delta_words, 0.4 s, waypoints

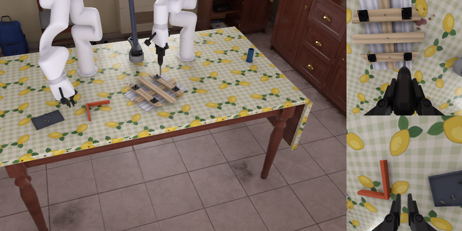R -508 1109 1387, 24 97 7, -93 25 -28, 13. L -48 991 1721, 0 100 -2, -66 1 75, 31. Camera 1961, 2 65 76, 100 -3 0

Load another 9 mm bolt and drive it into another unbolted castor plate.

R left 90 down 26 near 21 tipnear 13 ccw 25 tipleft 7 L right 0 close 31
